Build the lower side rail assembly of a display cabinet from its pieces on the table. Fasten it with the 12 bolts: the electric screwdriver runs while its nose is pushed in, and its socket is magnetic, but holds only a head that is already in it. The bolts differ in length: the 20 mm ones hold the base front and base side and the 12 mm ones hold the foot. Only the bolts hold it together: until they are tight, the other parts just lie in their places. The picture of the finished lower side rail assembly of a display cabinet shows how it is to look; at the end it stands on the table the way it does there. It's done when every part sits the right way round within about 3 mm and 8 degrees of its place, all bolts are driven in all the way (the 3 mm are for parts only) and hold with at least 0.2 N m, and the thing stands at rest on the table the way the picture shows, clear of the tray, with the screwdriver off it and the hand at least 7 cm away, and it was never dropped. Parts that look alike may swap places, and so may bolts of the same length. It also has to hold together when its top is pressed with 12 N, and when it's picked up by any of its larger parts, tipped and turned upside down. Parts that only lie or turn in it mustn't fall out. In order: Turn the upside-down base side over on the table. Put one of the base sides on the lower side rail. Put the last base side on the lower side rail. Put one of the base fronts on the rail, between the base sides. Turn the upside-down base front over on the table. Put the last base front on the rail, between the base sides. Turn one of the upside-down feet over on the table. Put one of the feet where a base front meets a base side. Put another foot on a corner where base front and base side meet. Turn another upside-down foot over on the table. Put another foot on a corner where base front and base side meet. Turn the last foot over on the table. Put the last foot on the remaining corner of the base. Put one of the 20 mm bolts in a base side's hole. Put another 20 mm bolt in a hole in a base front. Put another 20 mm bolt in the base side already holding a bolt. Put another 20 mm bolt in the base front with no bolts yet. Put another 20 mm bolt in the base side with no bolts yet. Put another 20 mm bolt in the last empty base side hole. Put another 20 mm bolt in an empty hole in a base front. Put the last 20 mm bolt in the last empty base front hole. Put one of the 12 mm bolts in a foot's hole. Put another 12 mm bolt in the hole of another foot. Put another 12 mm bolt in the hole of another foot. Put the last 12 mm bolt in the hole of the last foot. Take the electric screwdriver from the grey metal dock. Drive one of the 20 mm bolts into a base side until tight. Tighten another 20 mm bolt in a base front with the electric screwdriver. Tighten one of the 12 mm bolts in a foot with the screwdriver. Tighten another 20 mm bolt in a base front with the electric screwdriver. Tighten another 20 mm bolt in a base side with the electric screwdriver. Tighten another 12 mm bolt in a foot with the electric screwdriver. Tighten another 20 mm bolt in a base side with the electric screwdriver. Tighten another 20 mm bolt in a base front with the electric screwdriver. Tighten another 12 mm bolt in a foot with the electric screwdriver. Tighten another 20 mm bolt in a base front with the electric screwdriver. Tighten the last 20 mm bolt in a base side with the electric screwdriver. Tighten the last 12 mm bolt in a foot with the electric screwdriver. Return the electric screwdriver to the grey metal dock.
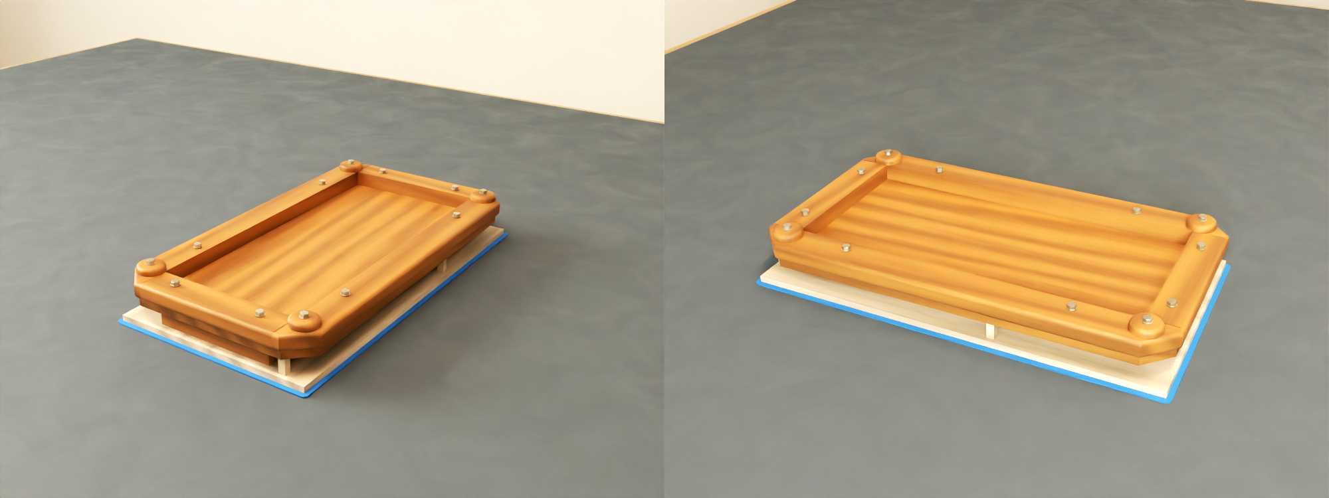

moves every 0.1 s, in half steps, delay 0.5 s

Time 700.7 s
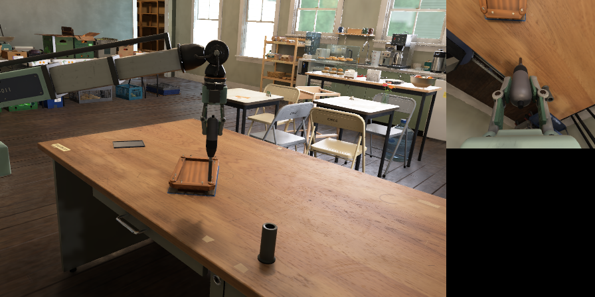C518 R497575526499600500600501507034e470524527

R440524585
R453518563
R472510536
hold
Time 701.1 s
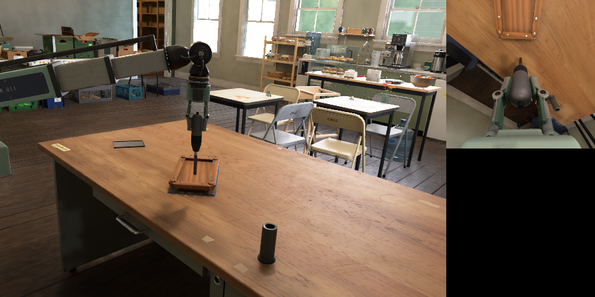C518 R482579547499600500600501507034e457527542

hold
hold
hold
hold
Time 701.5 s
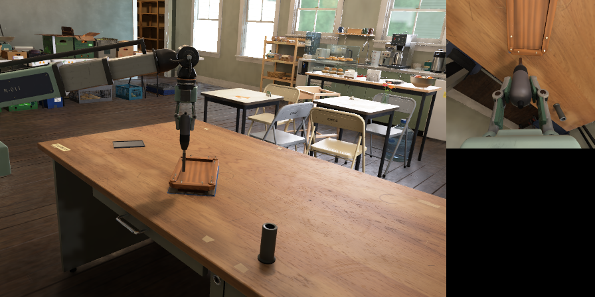C518 R474582558499600500600501507034e449531552

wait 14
R499500502
R499504502
R500514503
R502528504
R501538506
R501540506
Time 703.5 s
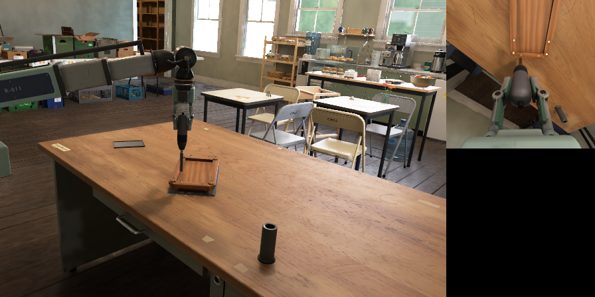C518 R474583559499600500600501507034e449531553

R500534503
R502522501
R500514500
R500508500
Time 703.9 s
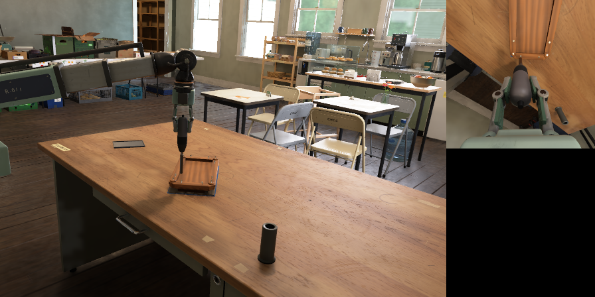C518 R474587560499600500600501507034e449534553

R500506500
R500504500
hold
R498502499
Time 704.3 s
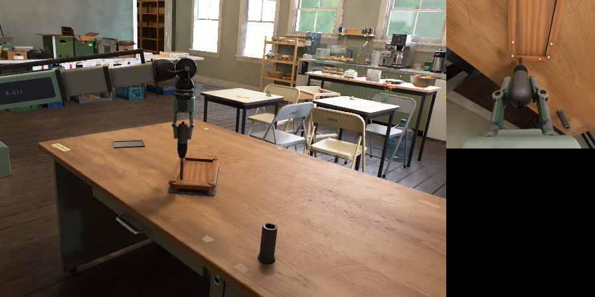C518 R474591560499600500600501507034e449538553

hold
hold
hold
hold
